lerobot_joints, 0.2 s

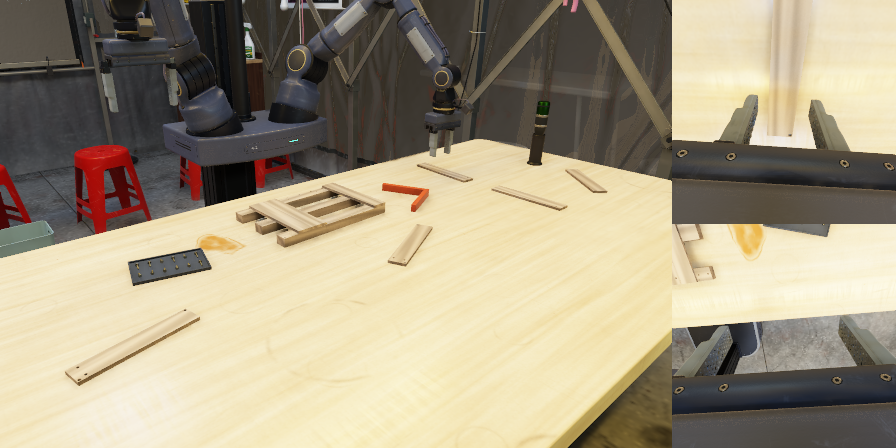R joints -7 13 -39 86 -9 73 -29, 400 -451 302, 0 0 -100, 0 -100 0, 110. L joints 18 40 -13 91 -14 41 -22, 465 413 66, 0 0 -100, -8 -100 0, 52. Torso joints 515. Base. Camera 1442 -798 477, -71 58 -40, 63 78 0
{"right_j1.pos": -6.5, "right_j2.pos": 13.3, "right_j3.pos": -39.0, "right_j4.pos": 86.5, "right_j5.pos": -9.1, "right_j6.pos": 72.7, "right_j7.pos": -28.9, "right_grip.pos": 100, "left_j1.pos": 18.0, "left_j2.pos": 40.4, "left_j3.pos": -12.9, "left_j4.pos": 90.8, "left_j5.pos": -14.2, "left_j6.pos": 41.2, "left_j7.pos": -21.7, "left_grip.pos": 47, "t1.pos": 515.0, "forward.pos": 0.0, "left.pos": 0.0, "turn_left.pos": 0.0}

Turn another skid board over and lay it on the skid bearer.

{"right_j1.pos": -6.6, "right_j2.pos": 13.1, "right_j3.pos": -39.0, "right_j4.pos": 86.7, "right_j5.pos": -9.2, "right_j6.pos": 72.4, "right_j7.pos": -28.7, "right_grip.pos": 100, "left_j1.pos": 18.6, "left_j2.pos": 45.6, "left_j3.pos": -12.6, "left_j4.pos": 86.9, "left_j5.pos": -13.8, "left_j6.pos": 39.7, "left_j7.pos": -21.3, "left_grip.pos": 47, "t1.pos": 515.1, "forward.pos": 0.0, "left.pos": 0.0, "turn_left.pos": 0.0}
